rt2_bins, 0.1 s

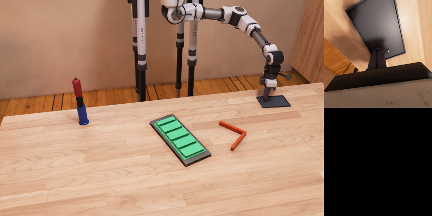R 587 419 20, 0 1 -100, 96 -29 0, 2. Base. Camera 1745 -377 894, -79 17 -59, 20 98 0

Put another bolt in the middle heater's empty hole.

0 128 128 128 128 128 128 224 128 128 128
